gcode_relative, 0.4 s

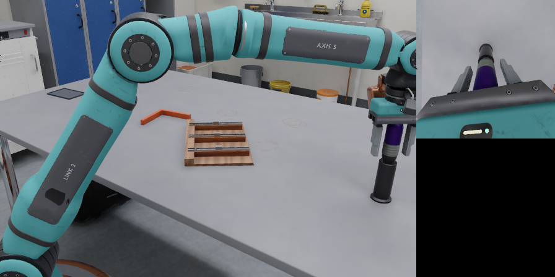R 835 -397 129, 0 -1 -100, -85 52 0, 62. Base. Camera 40 -858 526, 49 77 -41, 84 -54 -1

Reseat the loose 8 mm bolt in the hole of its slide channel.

G91 G1 X0.0 Y0.7 Z45.3
